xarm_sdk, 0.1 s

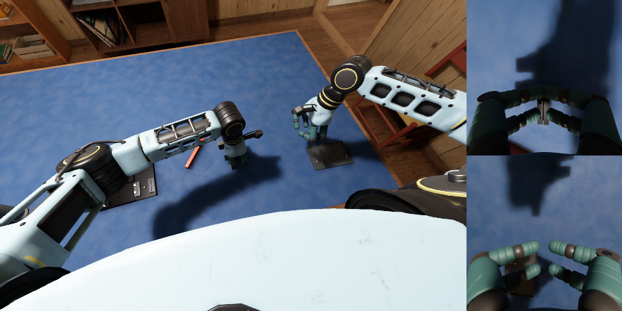R 386 -308 867, -2 20 -98, 99 11 0, 10, tips 19 -13 109, 19 13 109, -19 13 109, -19 -13 109. L 386 -92 785, -1 -11 -99, -100 -1 1, 0, tips 19 5 107, 19 -6 107, -19 -13 109, -19 11 108. Base. Camera 114 -17 1368, 43 -10 -90, -22 -97 0
right.set_servo_cartesian([386.3, -308.3, 866.7, -179.9, -11.9, 96.0])
right.set_gripper_position(75)
right.move_thumb(18.6, -12.9, 109.1)
right.move_index(18.6, 13.1, 109.3)
right.move_middle(-18.6, 13.4, 109.1)
right.move_ring(-18.6, -13.1, 109.4)
left.set_servo_cartesian([386.3, -92.1, 785.0, 179.5, -6.5, -89.2])
left.set_gripper_position(0)
left.move_thumb(18.6, 5.1, 107.3)
left.move_index(18.6, -5.5, 107.4)
left.move_middle(-18.6, -12.6, 108.8)
left.move_ring(-18.6, 10.7, 108.1)
base.move(0.0, 0.0, 0.0)

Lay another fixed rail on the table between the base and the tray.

right.set_servo_cartesian([386.3, -308.2, 866.7, -179.9, -11.9, 96.0])
right.move_index(18.6, 13.2, 109.2)
right.move_middle(-18.6, 12.9, 108.9)
right.move_ring(-18.6, -13.2, 109.6)
left.set_servo_cartesian([391.7, -109.5, 769.4, 180.0, -7.0, -89.2])
left.move_thumb(18.5, 0.2, 103.5)
left.move_index(18.6, 3.2, 100.5)
left.move_middle(-18.6, -1.4, 100.9)
left.move_ring(-18.6, 0.3, 100.2)
base.move(0.0, 0.1, 0.0)
